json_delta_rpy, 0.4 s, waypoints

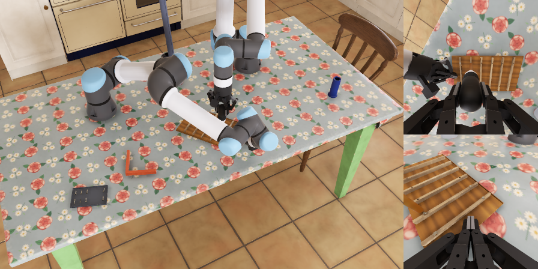R 544 114 792, -76 3 -64, 3 100 1, 0. L 509 26 970, 2 0 -100, -79 -62 -1, 36. Camera 1603 -565 2151, -62 28 -73, 42 91 -1

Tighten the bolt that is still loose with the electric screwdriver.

{"right": {"position": {"x": 0.0, "y": -0.2, "z": -3.0}, "rotation": {"roll": 0.0, "pitch": -0.2, "yaw": 0.0}}, "left": {"position": {"x": 1.0, "y": 1.0, "z": -4.4}, "grip": 0.31}}
